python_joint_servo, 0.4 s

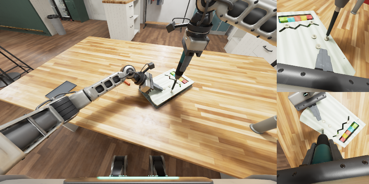R joints 93 42 -78 97 -87 103 -25, 461 -187 213, 2 0 -100, 98 -17 2, 34. L joints 50 12 -61 77 -94 54 -49, 469 -122 53, 0 -83 -56, -100 0 0, 0. Torso joints 339. Base. Head 0 50. Camera 116 0 448, 64 0 -76, 0 -100 0
right.servo_j([1.629, 0.732, -1.364, 1.685, -1.512, 1.806, -0.434])
right.gripper.move(0.034)
left.servo_j([0.875, 0.212, -1.062, 1.347, -1.634, 0.942, -0.853])
left.gripper.move(0.000)
torso.move(0.339)
base.move(0.000, 0.000, 0.000)
head.move(0.000, 0.872)

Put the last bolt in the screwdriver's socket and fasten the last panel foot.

right.servo_j([1.619, 0.741, -1.367, 1.692, -1.508, 1.800, -0.436])
right.gripper.move(0.000)
left.servo_j([0.875, 0.211, -1.067, 1.342, -1.638, 0.946, -0.851])
head.move(0.001, 0.870)
